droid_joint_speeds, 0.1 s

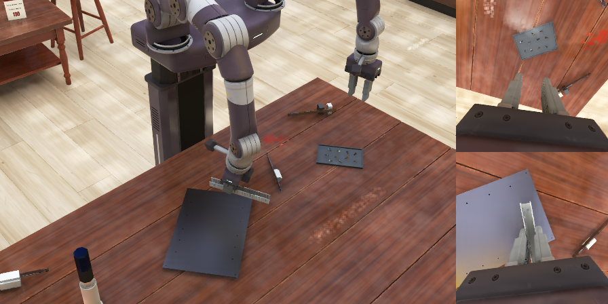R joints 10 63 24 81 2 34 -40, 372 -238 100, -35 8 -93, -43 87 24, 15. L joints 10 41 15 107 2 16 89, 423 250 222, 1 -1 -100, -98 -18 0, 36. Torso joints 855. Base. Camera 1261 -1045 1218, -57 52 -64, 67 75 1

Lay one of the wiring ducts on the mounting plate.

[0.22, -0.24, 0.39, 0.23, -1.45, -0.77, 0.81, 0.91, 0.00, 0.00, 0.00, 0.00, 0.00, 0.00, -0.01, 0.62, 0.000, 0.000, 0.000, 0.00]
